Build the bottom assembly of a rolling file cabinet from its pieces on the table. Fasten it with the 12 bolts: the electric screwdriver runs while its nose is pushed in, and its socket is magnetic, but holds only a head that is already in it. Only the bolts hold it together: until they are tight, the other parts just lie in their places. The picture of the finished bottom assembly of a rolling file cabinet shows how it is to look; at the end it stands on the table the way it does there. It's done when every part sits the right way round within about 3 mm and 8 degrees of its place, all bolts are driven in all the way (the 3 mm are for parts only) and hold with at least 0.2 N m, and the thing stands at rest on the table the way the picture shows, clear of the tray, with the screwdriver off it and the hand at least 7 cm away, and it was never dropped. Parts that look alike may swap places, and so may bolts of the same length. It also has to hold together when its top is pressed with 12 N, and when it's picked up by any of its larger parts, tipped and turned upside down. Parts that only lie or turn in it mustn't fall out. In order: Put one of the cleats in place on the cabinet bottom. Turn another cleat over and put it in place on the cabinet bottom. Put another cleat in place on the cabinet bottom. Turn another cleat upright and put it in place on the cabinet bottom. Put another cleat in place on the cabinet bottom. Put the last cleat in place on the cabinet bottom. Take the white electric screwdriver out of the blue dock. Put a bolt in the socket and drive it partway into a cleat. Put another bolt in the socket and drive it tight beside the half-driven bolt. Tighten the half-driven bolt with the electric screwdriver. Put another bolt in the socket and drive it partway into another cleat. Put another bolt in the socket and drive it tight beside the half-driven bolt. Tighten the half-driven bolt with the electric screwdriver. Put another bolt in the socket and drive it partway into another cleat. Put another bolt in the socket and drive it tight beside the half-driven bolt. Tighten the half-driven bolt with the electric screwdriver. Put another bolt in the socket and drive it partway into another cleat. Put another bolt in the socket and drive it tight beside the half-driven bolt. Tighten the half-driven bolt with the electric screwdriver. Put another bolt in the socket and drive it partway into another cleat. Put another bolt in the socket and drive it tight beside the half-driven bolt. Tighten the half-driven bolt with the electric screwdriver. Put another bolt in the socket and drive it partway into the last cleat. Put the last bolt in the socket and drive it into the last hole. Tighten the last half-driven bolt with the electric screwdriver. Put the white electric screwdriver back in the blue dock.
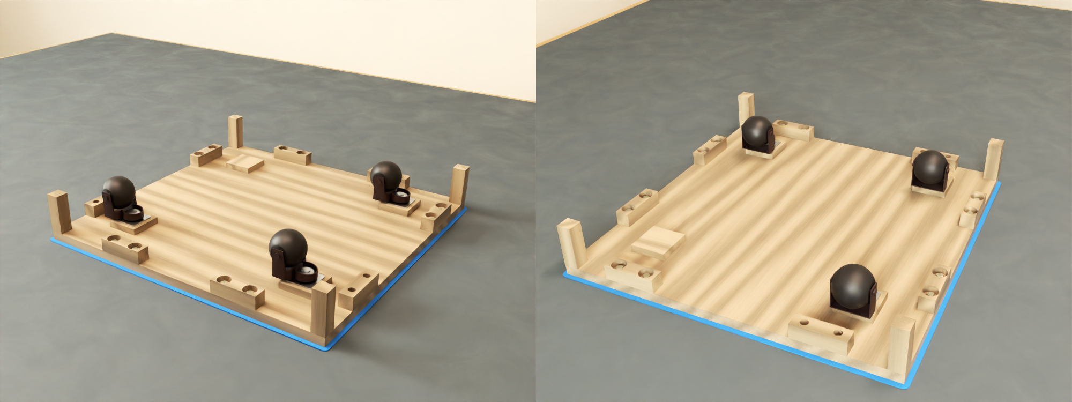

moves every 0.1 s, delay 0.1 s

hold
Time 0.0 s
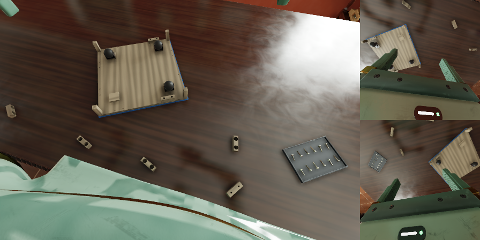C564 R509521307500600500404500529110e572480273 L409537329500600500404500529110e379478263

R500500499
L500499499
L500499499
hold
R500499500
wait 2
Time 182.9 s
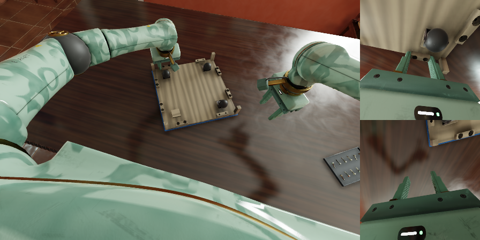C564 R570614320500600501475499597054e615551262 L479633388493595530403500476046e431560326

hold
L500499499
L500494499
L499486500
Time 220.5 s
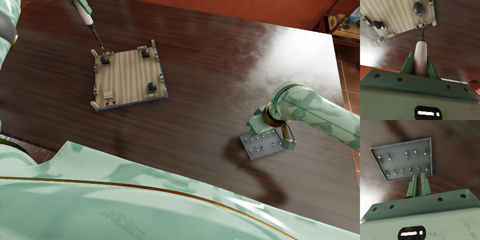C564 R561628303499600500407499463008e613567253 L405585411509595529404500529030e403542323

hold
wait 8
R501503499
R503510498
R503514498
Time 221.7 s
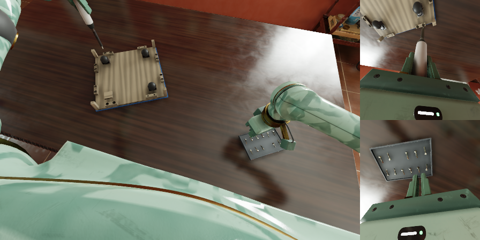C564 R561629303500600500407500463008e613567253 L405585412509595529404500529030e404542324

R502513499500501500500
R500511499
R500509499
R499506499
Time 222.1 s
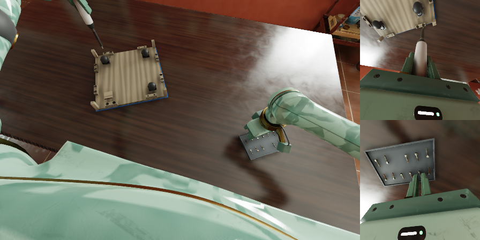C564 R562634302500600500407500464008e612569251 L405585412509595529404500529030e404542323

R500503499
hold
hold
R500500499500500500497
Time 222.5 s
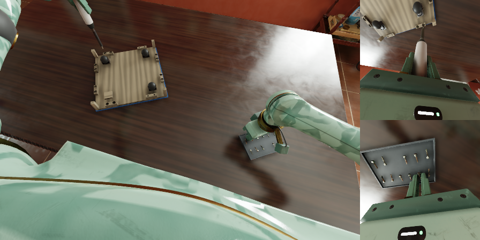C564 R561636302500600500407500464008e612570251 L405585412509595529404500529030e404542324

hold
R500500499500500500497
hold
hold
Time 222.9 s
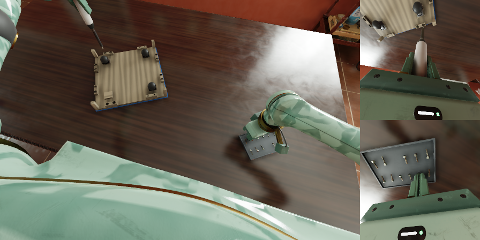C564 R561636302500600500407500464002e612570251 L405585412509595529404500529030e404542324

R500500499500500500504
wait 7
R500499500500500500509
R500496500
R500491499
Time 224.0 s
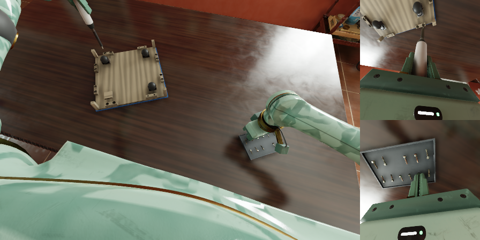C564 R561636302500600500407500464002e612570251 L405585412509595529404500529030e404542324

R501489499500500500509
R502491500
R501494500
hold
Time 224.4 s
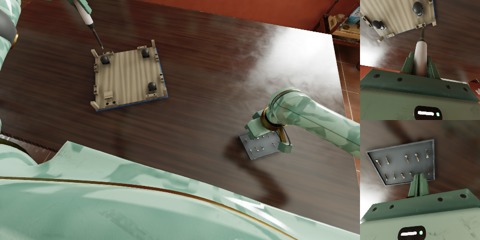C564 R562632302500600500407500464003e613568252 L405585412509595529404500529030e404542324

hold
hold
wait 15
L501504498
L501511497
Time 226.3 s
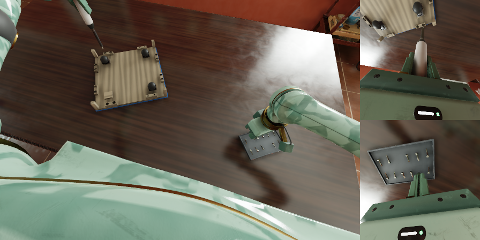C564 R562632302500600500407500464003e613568252 L405585412509595529404500529030e404542324

L501514497
L501512498
L501507498
L501503499
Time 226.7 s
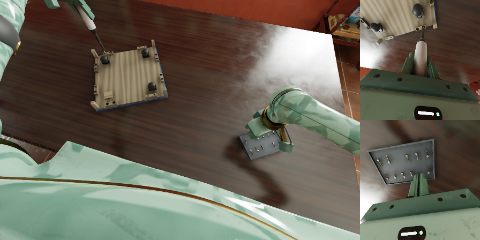C564 R562632302500600500407500464003e613568252 L405591411509595529404500529030e403545322

L500501499
L500500499
L500500499
L501500500
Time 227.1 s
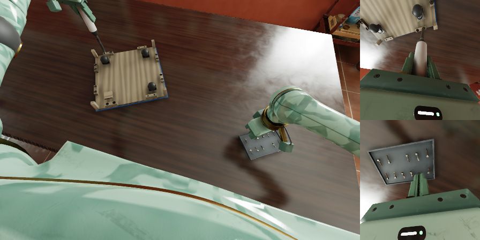C564 R562632302500600500407500464003e613568252 L405592411509595529404500529030e402546322

L500500500
L498500499
L498500498
L499500497
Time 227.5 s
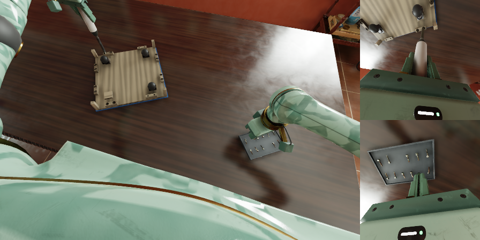C564 R562632302500600500407500464003e613568252 L405592411509595529404500529030e403546322

hold
L502500499
L502500500
L502500501
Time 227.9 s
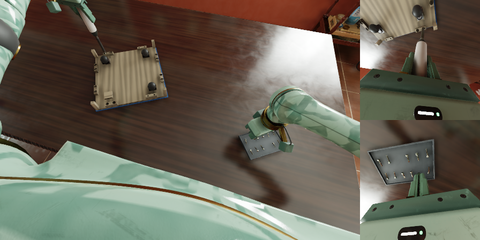C564 R562632302500600500407500464003e613568252 L405592410508595530404500529030e402547322

L501501501
L500502500
L499502499
L500502499
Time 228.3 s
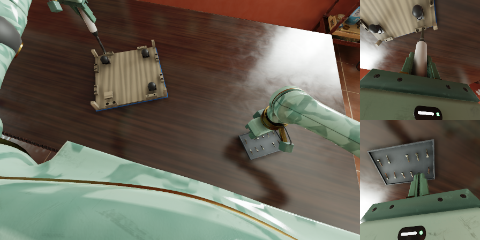C564 R562632302500600500407500464003e613568252 L405593411508595529404499529030e403546323

hold
hold
hold
hold
hold
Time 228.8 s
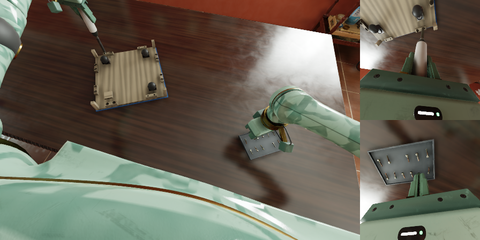C564 R562632302500600500407500464003e613568252 L405593411508595529404499529030e402547322

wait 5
L500501500
L500498500
L499496499
hold
hold
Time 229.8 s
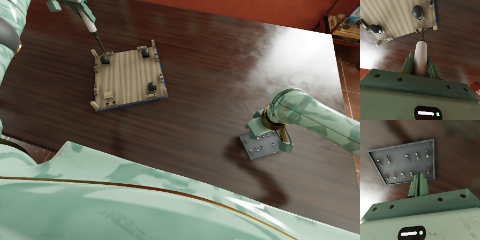C564 R562632302500600500407500464003e613568252 L405592410509595529404500529030e402546322

L500499500
L500500500
hold
L500500499
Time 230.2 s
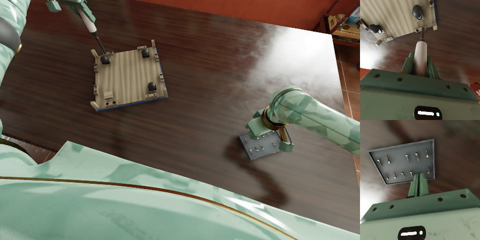C564 R562632302500600500407500464003e613568252 L405592410509595529404500529030e402546322

L499500499
L498500499
L500500499
L502500499
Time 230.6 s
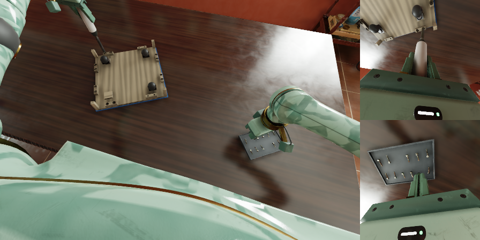C564 R562632302500600500407500464003e613568252 L405592410509595529404501529030e402546322

hold
L501500500
L500500501
L499500501
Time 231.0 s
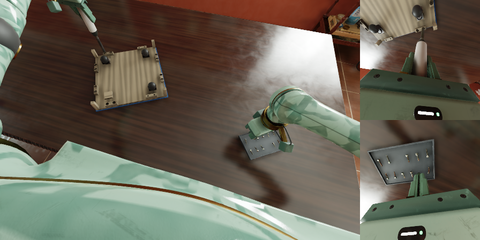C564 R562632302500600500407500464003e613568252 L405592411508595529404500529030e402547322

L498500500
hold
L500501499
L501501499
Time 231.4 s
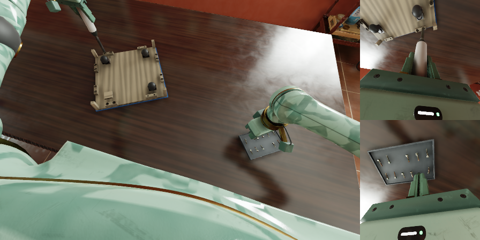C564 R562632302500600500407500464003e613568252 L405592411509595529404500529030e403546322

L502502499
hold
hold
hold
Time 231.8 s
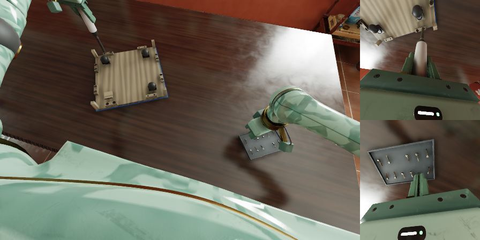C564 R562632302500600500407500464003e613568252 L405593410508595529404499529030e402547322

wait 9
L500500499
L500497500
L500496500
hold
hold
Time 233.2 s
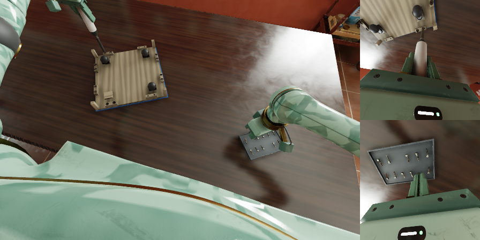C564 R562632302500600500407500464003e613568252 L405592410509595529404500529030e402546322

L500499500
L500500500
L500500499
hold
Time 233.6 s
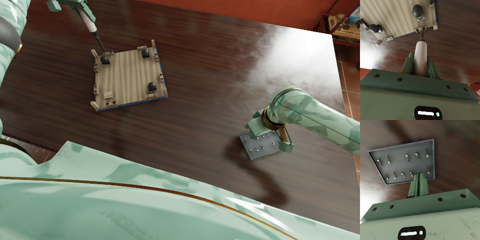C564 R562632302500600500407500464003e613568252 L405592411509595529404500529030e402546322

L501499499
hold
L501499500
L499499500
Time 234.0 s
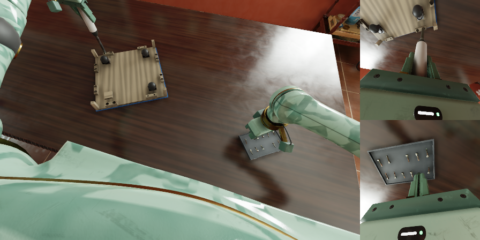C564 R562632302500600500407500464003e613568252 L405592410509595529404500529030e402546322

L498500500
L497500499
L498501498
L499501497
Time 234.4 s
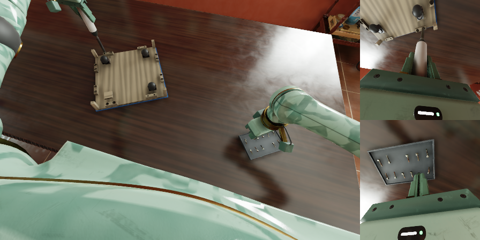C564 R562632302500600500407500464003e613568252 L405592411509595529404501529030e402546322

L502501498
hold
hold
L500501500
